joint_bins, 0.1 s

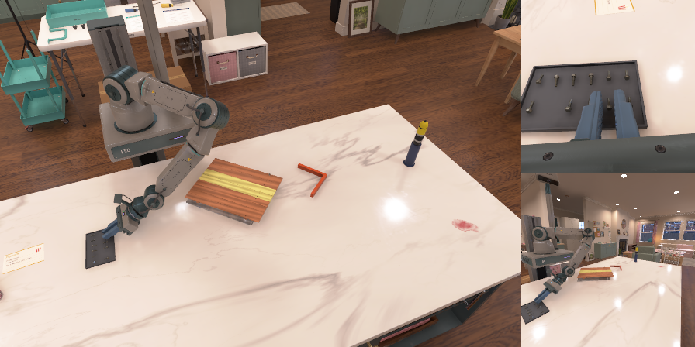R joints -42 86 -43 121 -44 12 -19, 406 -204 24, -2 -86 -50, -100 2 0, 12. Torso joints 593. Base. Camera 1300 31 1047, -66 26 -70, 38 92 -1

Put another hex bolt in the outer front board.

129 128 128 127 128 128 128 28 128 128 128 128
